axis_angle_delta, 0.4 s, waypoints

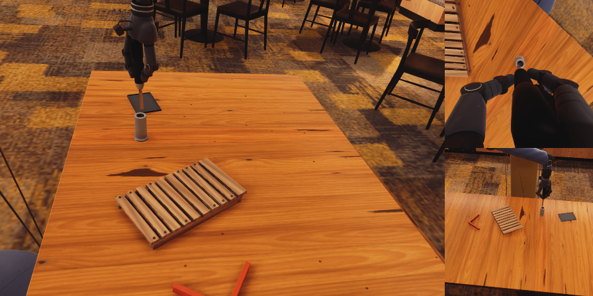R 575 204 239, -5 1 -100, -51 86 3, 15, tips 0 -18 174, 15 24 178, -15 15 176. Base. Camera 592 -812 708, 20 79 -58, 98 -18 10

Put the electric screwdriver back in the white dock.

position: -0.1 0.5 -1.1; rotation: 0.22 0.93 -0.29 1.0; gripper: 0.0; thumb: 0.0 1.7 -0.7; index: 0.0 -2.0 -0.7; middle: 0.0 -1.0 -0.4
base: 0.0 0.0 0.0
